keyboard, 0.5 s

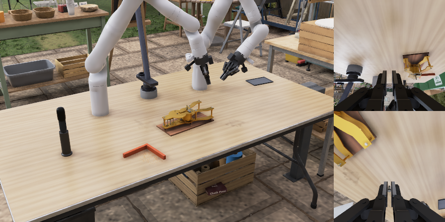R 210 704 1826, 31 95 1, -3 -1 100, 6. L 312 717 1916, -62 74 -25, 37 0 -93, 10. Camera 876, 0 44 90, 100 1 0

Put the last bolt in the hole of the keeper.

R> a37 f5 s63 i2 e20 j6 x5 L> a8 r5 s3 i7 l18
